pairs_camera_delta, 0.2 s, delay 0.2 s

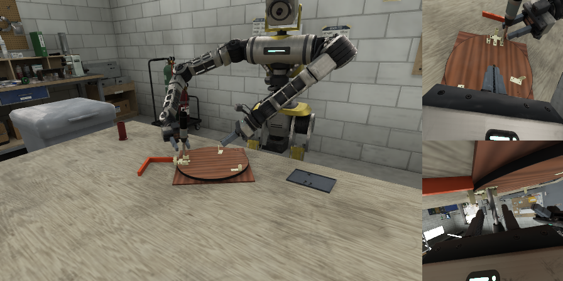R -120 26 1049, 41 62 -67, 90 -19 38, 40. L 54 8 993, -76 59 28, 5 -37 93, 2. Base. Camera 481, -4 -93 -37

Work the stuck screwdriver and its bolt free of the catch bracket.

R: position x=+3 y=+0 z=+1 rotation rx=+0.7 ry=+18.1 rz=+7.1 grip=+1 | L: position x=+0 y=+0 z=+0 grip=-2 | base forward=+0 left=+0 turn_left=+0.0
